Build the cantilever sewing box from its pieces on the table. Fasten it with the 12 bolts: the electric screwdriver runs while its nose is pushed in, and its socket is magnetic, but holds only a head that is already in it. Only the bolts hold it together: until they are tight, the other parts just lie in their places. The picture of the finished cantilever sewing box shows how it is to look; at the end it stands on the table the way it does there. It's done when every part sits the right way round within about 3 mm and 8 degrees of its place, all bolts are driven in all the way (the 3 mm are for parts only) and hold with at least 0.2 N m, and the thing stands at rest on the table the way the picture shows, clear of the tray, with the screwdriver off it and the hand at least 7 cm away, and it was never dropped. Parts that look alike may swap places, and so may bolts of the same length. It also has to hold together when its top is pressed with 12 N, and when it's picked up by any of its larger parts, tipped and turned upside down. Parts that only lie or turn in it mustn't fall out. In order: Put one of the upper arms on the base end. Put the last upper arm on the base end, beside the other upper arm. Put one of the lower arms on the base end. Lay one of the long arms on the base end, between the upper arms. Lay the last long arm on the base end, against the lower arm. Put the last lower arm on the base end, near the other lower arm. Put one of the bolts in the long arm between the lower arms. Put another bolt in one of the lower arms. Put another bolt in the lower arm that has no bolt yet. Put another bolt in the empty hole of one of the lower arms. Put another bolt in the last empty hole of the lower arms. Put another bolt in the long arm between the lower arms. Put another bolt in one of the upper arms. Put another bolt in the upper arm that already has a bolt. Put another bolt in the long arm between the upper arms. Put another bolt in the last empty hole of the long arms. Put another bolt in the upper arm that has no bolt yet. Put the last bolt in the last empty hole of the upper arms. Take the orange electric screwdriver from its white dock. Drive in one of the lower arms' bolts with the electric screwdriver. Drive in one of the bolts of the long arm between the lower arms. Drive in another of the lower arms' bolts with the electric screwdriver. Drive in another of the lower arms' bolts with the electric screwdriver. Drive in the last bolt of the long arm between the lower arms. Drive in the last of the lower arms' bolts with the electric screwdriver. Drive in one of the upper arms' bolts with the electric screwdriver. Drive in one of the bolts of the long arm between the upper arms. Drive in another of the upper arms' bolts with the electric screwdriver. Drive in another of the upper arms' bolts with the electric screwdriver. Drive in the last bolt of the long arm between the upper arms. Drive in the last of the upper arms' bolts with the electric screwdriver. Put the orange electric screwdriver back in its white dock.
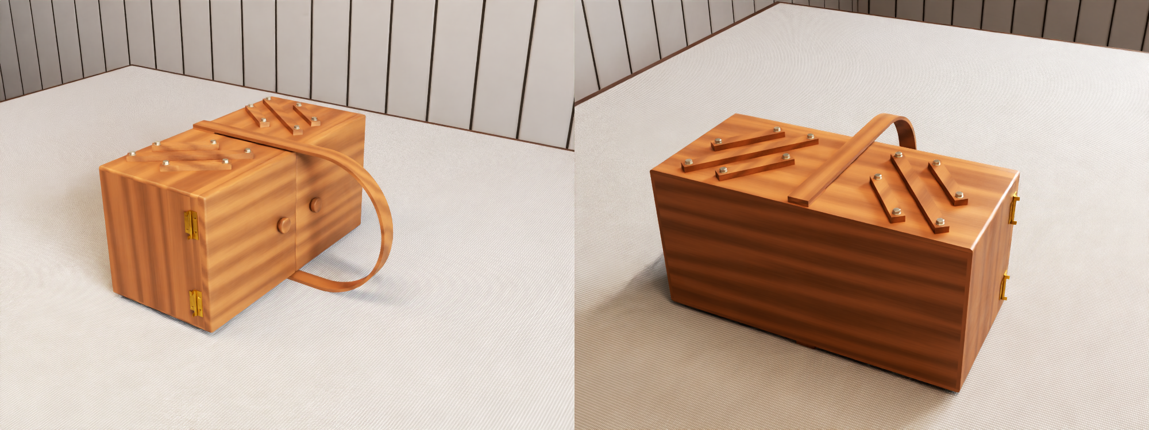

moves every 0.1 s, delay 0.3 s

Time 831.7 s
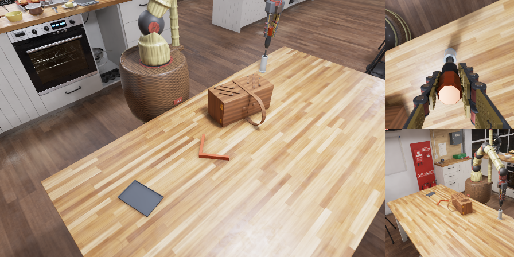C542 R609645619498600500592502538032e519530588

R498510500
R498502500
R498498500
hold
